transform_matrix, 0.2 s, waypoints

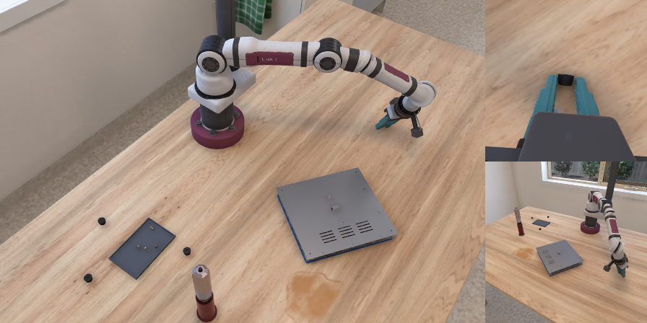R 411 339 15, -33 26 -91, 61 79 0, 21. Camera 638 -694 986, -39 50 -77, 78 62 1
matrix: -0.718 0.611 -0.333 0.411 0.554 0.792 0.256 0.339 0.420 0.000 -0.907 0.015; gripper: 0.021

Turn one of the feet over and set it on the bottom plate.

matrix: -0.717 0.613 -0.332 0.411 0.557 0.790 0.256 0.339 0.419 -0.001 -0.908 0.015; gripper: 0.000
